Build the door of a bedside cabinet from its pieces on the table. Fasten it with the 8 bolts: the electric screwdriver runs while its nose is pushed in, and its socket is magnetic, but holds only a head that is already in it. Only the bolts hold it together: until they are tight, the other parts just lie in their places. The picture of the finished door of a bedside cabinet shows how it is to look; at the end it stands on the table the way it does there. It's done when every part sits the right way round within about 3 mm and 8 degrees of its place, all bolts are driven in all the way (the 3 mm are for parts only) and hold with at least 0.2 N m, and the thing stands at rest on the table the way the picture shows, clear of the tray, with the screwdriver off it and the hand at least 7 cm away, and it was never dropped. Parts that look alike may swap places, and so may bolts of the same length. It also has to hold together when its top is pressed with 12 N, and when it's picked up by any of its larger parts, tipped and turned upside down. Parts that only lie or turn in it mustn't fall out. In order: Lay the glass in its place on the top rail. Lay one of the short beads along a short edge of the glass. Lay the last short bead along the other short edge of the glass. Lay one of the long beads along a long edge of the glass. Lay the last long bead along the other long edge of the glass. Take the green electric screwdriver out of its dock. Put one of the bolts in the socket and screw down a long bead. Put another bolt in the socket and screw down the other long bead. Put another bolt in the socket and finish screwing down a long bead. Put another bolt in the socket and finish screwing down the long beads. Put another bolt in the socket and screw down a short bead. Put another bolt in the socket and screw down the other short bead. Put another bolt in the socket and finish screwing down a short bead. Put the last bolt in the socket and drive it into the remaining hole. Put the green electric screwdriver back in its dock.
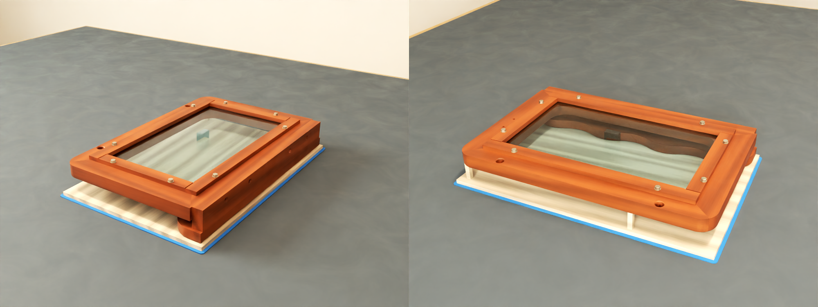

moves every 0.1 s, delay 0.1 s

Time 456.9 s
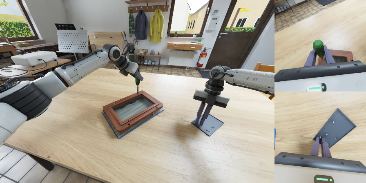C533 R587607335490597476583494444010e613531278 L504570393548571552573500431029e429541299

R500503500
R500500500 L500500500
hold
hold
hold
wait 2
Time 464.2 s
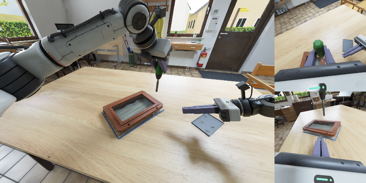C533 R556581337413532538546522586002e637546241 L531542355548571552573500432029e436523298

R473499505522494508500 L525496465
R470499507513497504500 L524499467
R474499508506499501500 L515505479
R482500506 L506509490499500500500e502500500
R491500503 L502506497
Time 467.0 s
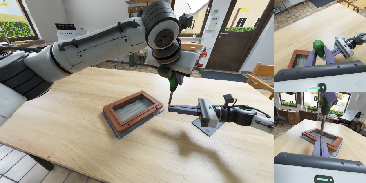C533 R542581340409517539540505591002e634552249 L541550341548571551573500432029e440524298

L500503500
L500504500
L499505500
R500498500501500501500 L499507500
L499509500
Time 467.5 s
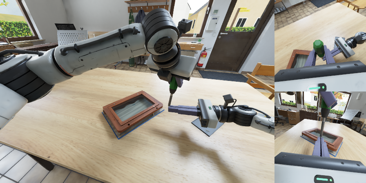C533 R542581340410517539540505591002e634552249 L541552341549571551573500432029e440526298

L500509500
R499496500500500501505
L500502500
L500498500
L500498500
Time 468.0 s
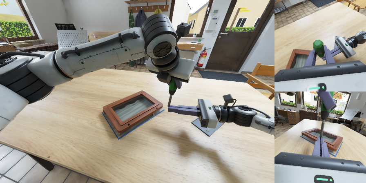C533 R542581340410517539540505591003e634552249 L541553342548571551573500432029e440526298

L501500499
hold
hold
hold
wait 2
L500501500
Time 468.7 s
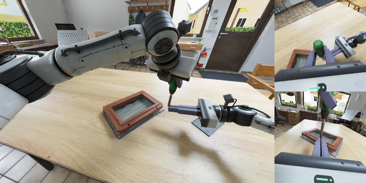C533 R542581340409517539540505591002e634552249 L541552342548571551573500432029e440525298

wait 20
R500499500500500500514
R500499500500500500509 L501500500
L501499500
L500499499
hold
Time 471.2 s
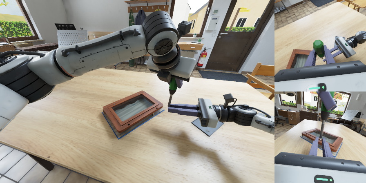C533 R542580340409517539540505591016e634552249 L541552342548572551573500432029e440526298

hold
hold
hold
L500497500
L500494500
L500491499
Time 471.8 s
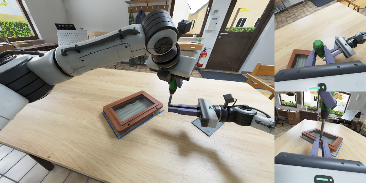C533 R542580340409517539540505591011e634552249 L541551342548571551573500432029e440525298

L500488499
L500487499
L500488499e501491497
L500490500
L500493500
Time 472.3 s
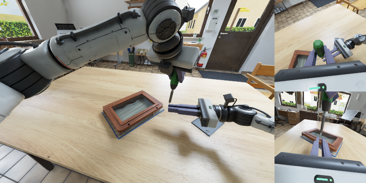C533 R542580340409517539540505591011e634552249 L541545341548571551573500432029e441521297

L500496500
hold
hold
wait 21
R506499497 L494499499
R514498495500500500503 L487499498
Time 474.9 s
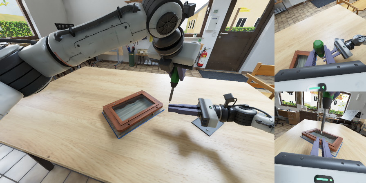C533 R542580340409517539540505591011e634552248 L540544341548571551573500432029e440521297

R523496493493502500500 L475500496
R531496493484504500500 L463502495
R528497495474507501500 L458505494
R521499500464510501503 L458508494e459508494
R517501503460512500496 L458510495
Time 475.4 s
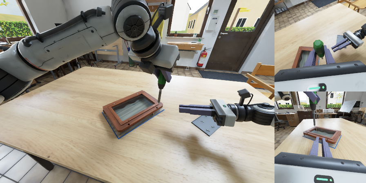C533 R556579337413528540548533582014e637546240 L523546339548571551573500432029e421525296

R515503504459515500500 L457512495
R515505503458518500500 L457515494
R517505503458521499506 L457517494
R518506503459524499500 L462520495
R518508503460526499500 L470521496e471513482
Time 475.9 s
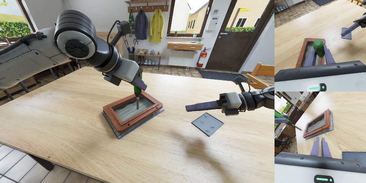C533 R566584338425557533564575516010e636542243 L499555336548571551573500432029e399535287

R518509504462528498500e496491512 L482520498
R518509504464530497500 L493516500
R518509503466532497500 L498511499
R519512502467534496500
R519511503469536495500
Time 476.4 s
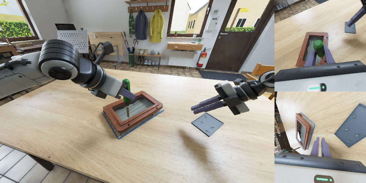C533 R577590337444580522550554433010e633537250 L492564336548571551573500432029e393538284

R519512503472538495500
R519515503474539494500e492487514
R519516503476540493500
R518515502480538492500
R516515502483535493500
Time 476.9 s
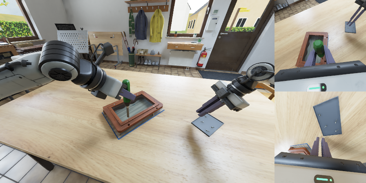C533 R586596335466593511487507401010e629531258 L492564336548571551573500432029e393538284

R511514501488526495500
R505515500494513497500
R502512500498504499500
R501506500
hold
